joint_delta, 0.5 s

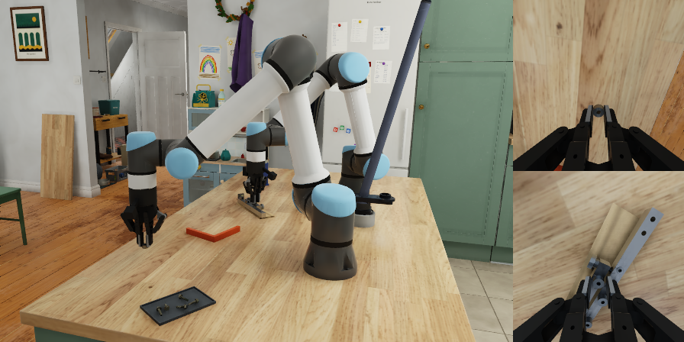R joints 33 18 116 134 90 53, 418 -28 57, 0 0 -100, 35 94 0, 22. L joints -29 15 116 131 90 -111, 566 554 81, 0 1 -100, 99 14 1, 15. Camera -59 1540 522, 28 -94 -21, -96 -29 1

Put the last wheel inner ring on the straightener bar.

R481443491435500481528 L609413557467499552485
